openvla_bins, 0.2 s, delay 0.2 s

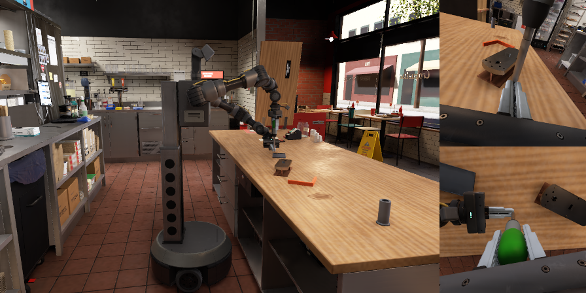R 366 -122 2007, 3 98 20, 30 19 -94, 35. L 364 20 2046, 1 42 -91, -100 0 -1, 2. Base. Camera 1272, 0 -98 -19

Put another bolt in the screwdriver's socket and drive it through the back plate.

128 128 128 128 153 133 0 128 128 128 128 128 128 0 128 128 128
